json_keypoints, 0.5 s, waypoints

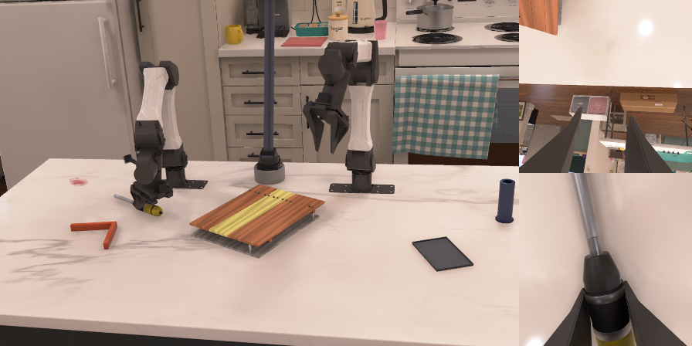R 263 -343 781, -9 -16 -98, -86 50 0, 32. L 398 229 1019, 61 -22 -76, 34 94 0, 40. Camera 2036 417 1634, -90 -20 -38, -19 98 -6
{"right": {"points": [274.2, -323.9, 899.0, 285.2, -355.7, 780.9, 240.6, -329.6, 781.1]}, "left": {"points": [325.6, 255.6, 1110.8, 408.5, 257.3, 1019.1, 388.0, 201.1, 1019.0]}}

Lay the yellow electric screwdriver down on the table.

{"right": {"points": [273.8, -324.4, 896.0, 294.0, -360.9, 778.0, 232.5, -325.0, 777.9]}, "left": {"points": [326.1, 255.8, 1111.0, 408.6, 257.1, 1018.9, 387.9, 201.0, 1018.9]}}
